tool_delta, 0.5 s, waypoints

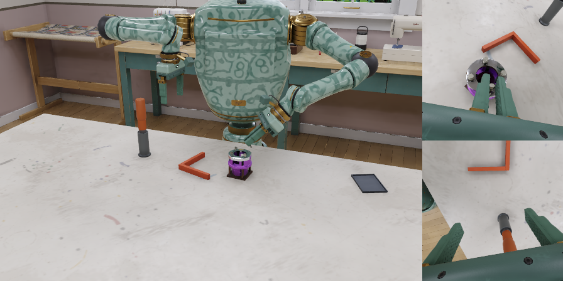R -141 464 1450, -1 100 0, -44 0 -90, 96. L 115 584 1332, -74 66 -6, -10 -2 100, 11. Base. Camera 705, -1 40 92, 100 1 0

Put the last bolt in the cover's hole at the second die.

R500500500 L497504511500500500490 B500500500
